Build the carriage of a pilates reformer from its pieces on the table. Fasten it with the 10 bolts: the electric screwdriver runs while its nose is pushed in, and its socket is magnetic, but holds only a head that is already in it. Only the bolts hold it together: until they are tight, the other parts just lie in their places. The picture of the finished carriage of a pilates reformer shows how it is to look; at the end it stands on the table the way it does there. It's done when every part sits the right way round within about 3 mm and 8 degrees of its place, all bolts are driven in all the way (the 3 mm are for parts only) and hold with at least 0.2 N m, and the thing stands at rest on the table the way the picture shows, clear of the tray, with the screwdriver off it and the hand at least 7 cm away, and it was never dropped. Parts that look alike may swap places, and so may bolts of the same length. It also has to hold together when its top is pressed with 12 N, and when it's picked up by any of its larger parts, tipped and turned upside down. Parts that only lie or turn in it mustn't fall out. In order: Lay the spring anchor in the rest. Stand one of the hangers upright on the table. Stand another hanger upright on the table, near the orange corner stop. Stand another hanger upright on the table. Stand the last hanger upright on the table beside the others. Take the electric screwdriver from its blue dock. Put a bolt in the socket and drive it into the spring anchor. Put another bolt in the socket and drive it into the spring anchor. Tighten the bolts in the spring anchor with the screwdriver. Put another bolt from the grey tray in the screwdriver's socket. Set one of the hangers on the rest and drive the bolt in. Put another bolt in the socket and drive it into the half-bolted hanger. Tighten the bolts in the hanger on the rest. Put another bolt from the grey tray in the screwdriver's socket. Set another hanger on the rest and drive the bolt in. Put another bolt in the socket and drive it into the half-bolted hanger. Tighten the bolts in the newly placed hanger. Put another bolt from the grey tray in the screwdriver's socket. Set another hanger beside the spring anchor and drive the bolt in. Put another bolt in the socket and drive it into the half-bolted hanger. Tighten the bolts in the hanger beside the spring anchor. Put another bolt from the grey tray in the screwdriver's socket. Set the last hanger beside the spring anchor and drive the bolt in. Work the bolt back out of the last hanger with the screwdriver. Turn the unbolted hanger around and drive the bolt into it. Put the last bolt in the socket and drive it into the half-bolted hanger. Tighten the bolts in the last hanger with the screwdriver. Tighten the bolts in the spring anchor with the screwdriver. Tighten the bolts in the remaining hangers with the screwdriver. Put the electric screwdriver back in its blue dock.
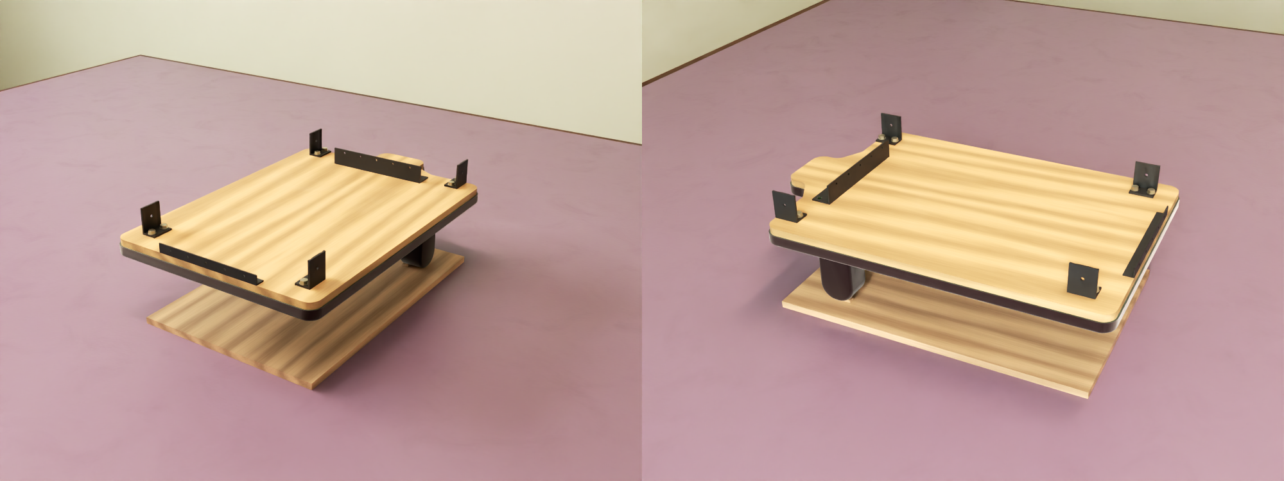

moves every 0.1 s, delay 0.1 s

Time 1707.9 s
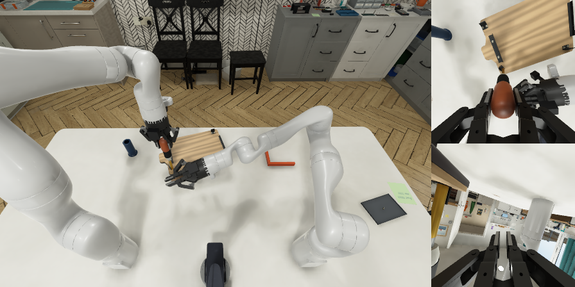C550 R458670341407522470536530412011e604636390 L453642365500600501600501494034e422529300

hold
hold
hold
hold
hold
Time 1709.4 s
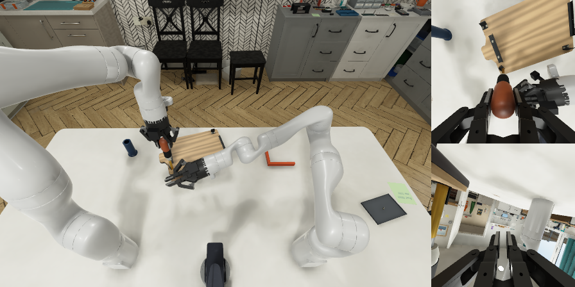C550 R458670341407522470536530412011e604636390 L453642365500600501600501494034e422529300

hold
hold
hold
hold
hold
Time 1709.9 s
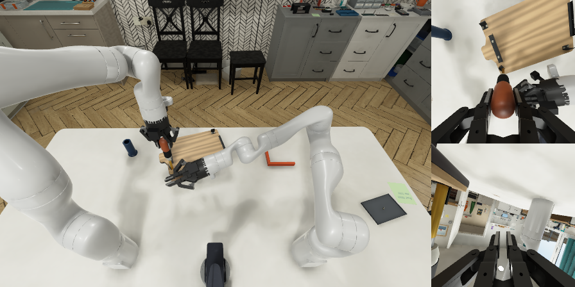C550 R458670341407522470536530412011e604636390 L453642365499600501600501494034e422529300

L501501501
L500506502
L500509502
L500508503
hold
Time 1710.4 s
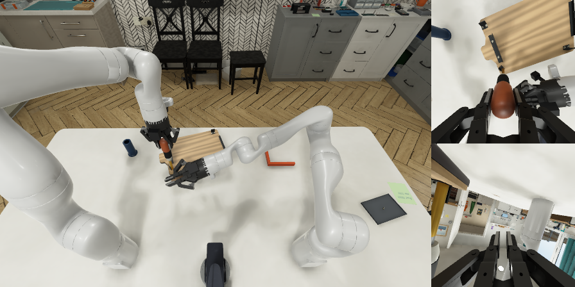C550 R458670341407522470536530412011e604636390 L454643365499600500600501494034e423530301

L500504500
hold
hold
hold
hold
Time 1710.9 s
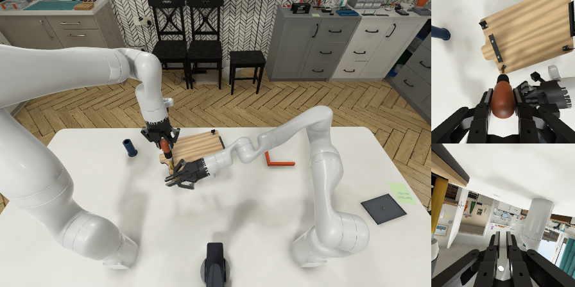C550 R458670341407522470536530412011e604636390 L454644365500600500600500494034e423530302

hold
hold
hold
hold
hold
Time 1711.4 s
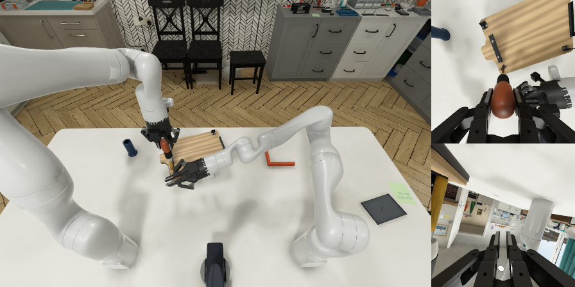C550 R458670341407522470536530412011e604636390 L454644365500600500600500494034e423530302

hold
hold
hold
hold
hold
